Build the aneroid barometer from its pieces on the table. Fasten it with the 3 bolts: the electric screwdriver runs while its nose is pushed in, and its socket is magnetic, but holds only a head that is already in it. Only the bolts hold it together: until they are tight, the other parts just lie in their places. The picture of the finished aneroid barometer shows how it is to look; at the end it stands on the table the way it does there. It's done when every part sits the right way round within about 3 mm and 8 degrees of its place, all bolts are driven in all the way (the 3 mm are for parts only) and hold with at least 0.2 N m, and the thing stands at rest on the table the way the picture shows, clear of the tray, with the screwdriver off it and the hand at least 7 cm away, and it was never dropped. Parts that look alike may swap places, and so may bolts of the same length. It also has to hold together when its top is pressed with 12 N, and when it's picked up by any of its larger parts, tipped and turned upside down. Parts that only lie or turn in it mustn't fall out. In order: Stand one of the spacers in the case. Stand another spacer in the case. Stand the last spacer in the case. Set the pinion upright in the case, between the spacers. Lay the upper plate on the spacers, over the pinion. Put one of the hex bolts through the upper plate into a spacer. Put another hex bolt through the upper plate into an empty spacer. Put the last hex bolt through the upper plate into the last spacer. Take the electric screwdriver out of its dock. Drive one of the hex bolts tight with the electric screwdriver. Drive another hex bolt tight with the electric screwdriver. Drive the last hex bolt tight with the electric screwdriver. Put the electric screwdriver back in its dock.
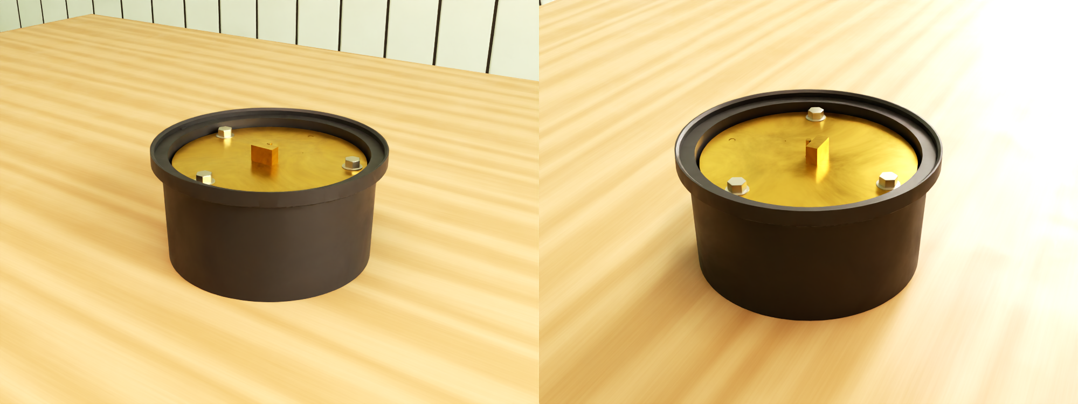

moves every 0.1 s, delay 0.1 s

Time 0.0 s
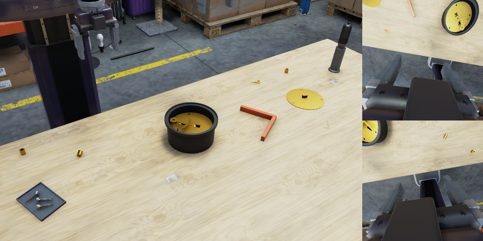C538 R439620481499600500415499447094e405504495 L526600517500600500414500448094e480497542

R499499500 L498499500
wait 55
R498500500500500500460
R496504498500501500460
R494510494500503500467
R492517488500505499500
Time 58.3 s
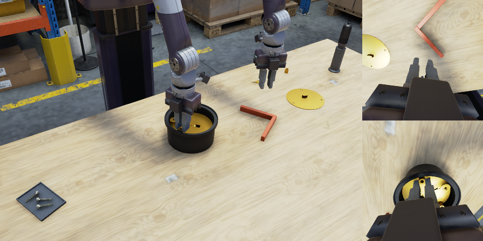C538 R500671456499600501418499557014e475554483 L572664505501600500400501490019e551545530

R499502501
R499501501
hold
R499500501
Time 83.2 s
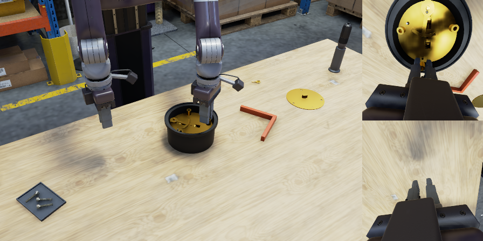C538 R445658445500600501458499591019e439536470 L518667461500600499545500589014e512561511

L500506502
L501506502
L500504502
L500504501
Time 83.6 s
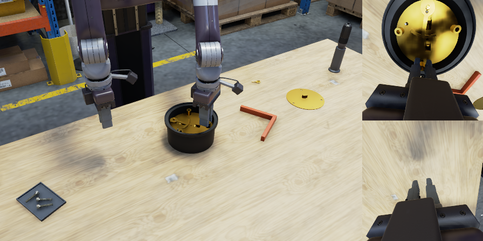C538 R445658445500600501458499591019e439536470 L518670461500600499545500589014e512564511

L499504501
L500504501
L500504501
L500504502
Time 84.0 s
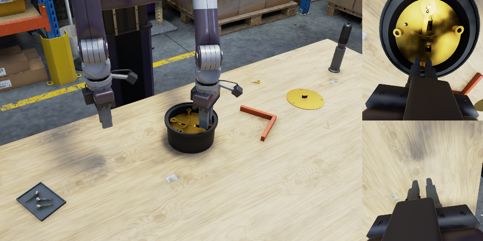C538 R445658445500600501458499591019e439536470 L518672461500600499545500589014e512566511

L500502502
L500500501
L500500501
L500500501
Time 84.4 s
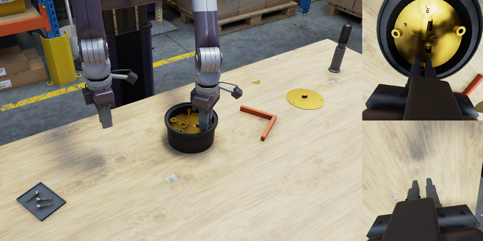C538 R445658445500600501458499591019e439536470 L518674461500600499545501589014e512568511

L501500501
L501501501
hold
L500499501
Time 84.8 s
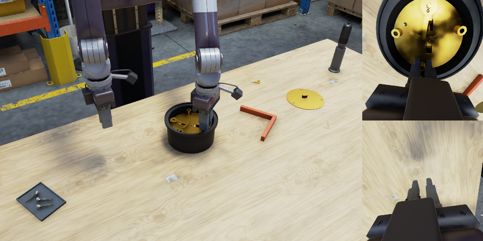C538 R445658445500600501458499591019e439536470 L518674461500600499545501589014e512568511

L500499502
hold
hold
hold
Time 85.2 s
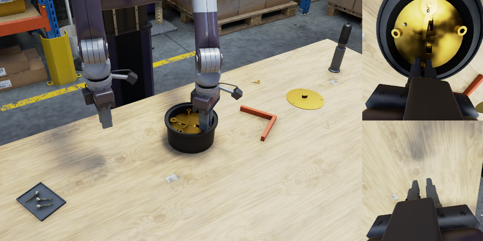C538 R445658445500600501458499591019e439536470 L518674461500600499545501589014e512568511

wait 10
L501499502
L501499503
hold
hold
hold
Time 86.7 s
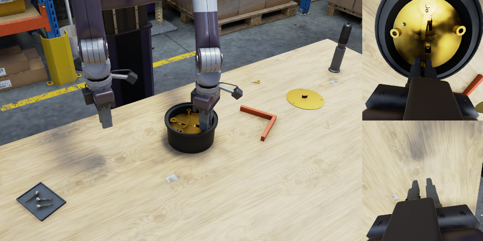C538 R445658445500600501458499591019e439536470 L518674461500600499545501589014e512568511

hold
hold
hold
hold
hold
L501499501
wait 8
L500499501500500500514
L500499501500500500505
hold
hold
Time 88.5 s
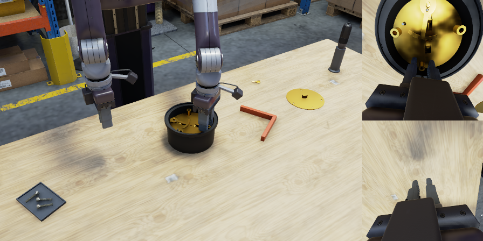C538 R445658445500600501458499591019e439536470 L518674461500600499545500589019e512568511

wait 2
L501497502
L501493502
L500488501
L500482502
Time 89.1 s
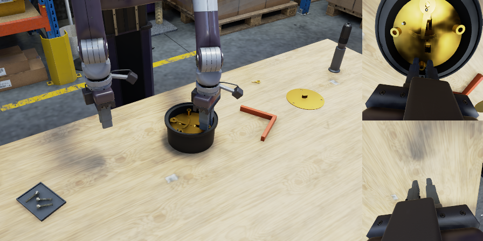C538 R445658445500600501458499591019e439536470 L518673461500600499545500589019e512567511

L500477502
L501479502
L501484502
L501492502
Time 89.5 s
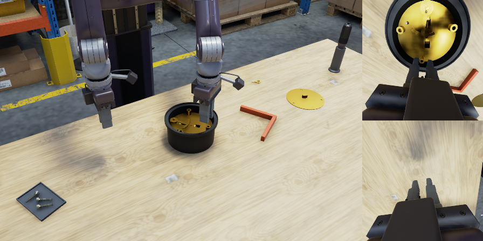C538 R445658445500600501458499591019e439536470 L518665461500600499545501589019e512559511

hold
hold
hold
hold
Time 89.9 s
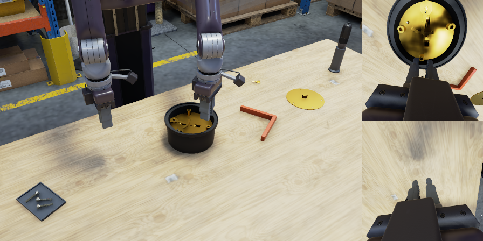C538 R445658445500600501458499591019e439536470 L519664461500600499545500589019e513557511

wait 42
L502498503500500500527
L505498508500499500500
L509499516500498500500
L514500525500496500500
L520500532500495500500
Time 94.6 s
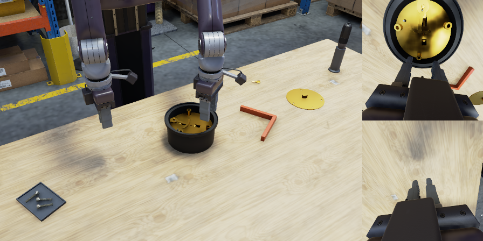C538 R445658445500600501458499591019e439536470 L520663464500600499544500590046e514555512

L526500540500494500500
L529500543500494500500
L530499543500493500500
L529498542501493500500
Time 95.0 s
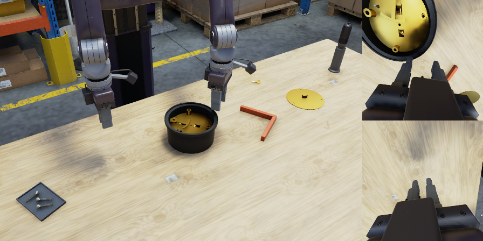C538 R445658445500600501457499591019e439536470 L530664479500600499537501593046e521547515

L529499544501493500500
L528500545501494500500
L529500544500493500500
L530500544500493500500
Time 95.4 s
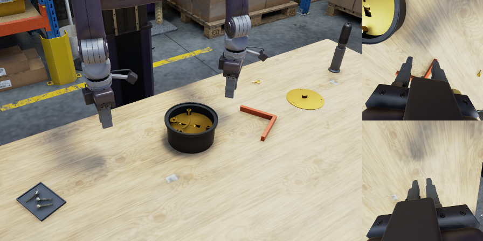C538 R445658445500600501458499591019e439536470 L542664497500600499528501596046e532541522

L531500544501493500500
L531501543501493499500
L531503542501493499500
L530507543501494500500
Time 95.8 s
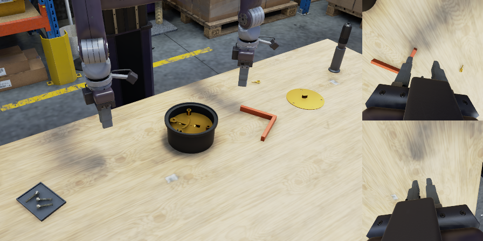C538 R445658446500600501458499591019e439536470 L555664514500600499518501598046e544539530

L529512543500493500500
L528516543500493499500
L527517543500493499500
L525518541500494500500
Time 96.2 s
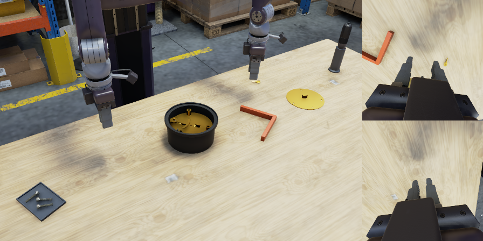C538 R445658446500600501458499591019e439536470 L567669532500600499508501600046e557543541

L522521538500494500500e530520524
L518522531500495500500
L514520522500497500500
L509517513500498500500
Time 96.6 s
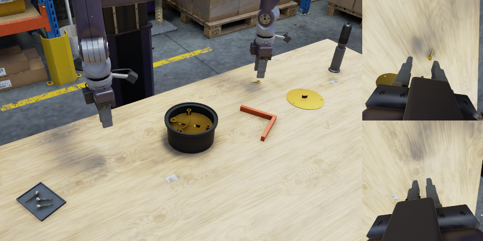C538 R445658445500600501458499591019e439535470 L576677547500600500500500600046e568550552

L505510506
L501506503
hold
hold
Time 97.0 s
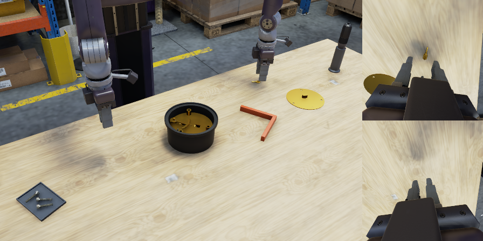C538 R445658446500600501458499591019e439536470 L579682551500600500498500600046e571556555

hold
hold
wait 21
L499499500500500500474
L499500501
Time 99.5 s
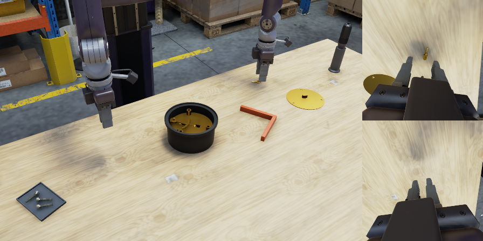C538 R445658446500600501458499591019e439536470 L579682551500600500498500600044e571556555

L499502502499501499500
L499504503
L499504503500502500500
L500504502500502500500
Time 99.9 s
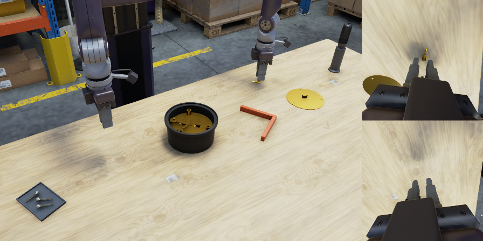C538 R445658446500600501458499591019e439536470 L578684551501600500499500600020e571557555

L500503502500502500500
L499504502
L500504502
L500504501
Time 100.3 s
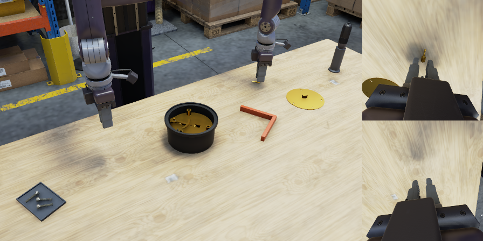C538 R445658446500600501458499591019e439536470 L578686552500600500501500600020e571559556

L499504500
L499504500
L499505501
L499504502
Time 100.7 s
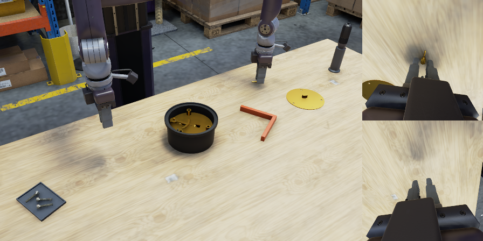C538 R445658446500600501458499591019e439536470 L579688552501600500501500600020e571561556

L499503502
hold
L500500500
L500500500
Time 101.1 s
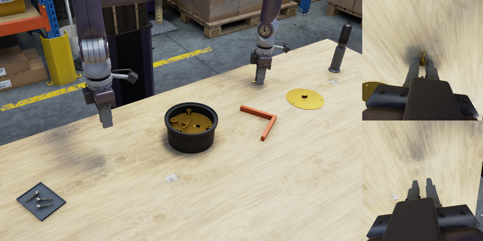C538 R445658446500600501458499591019e439536470 L578689552500600500501500600020e571562556

L500500500
L500500500
L500501500
hold
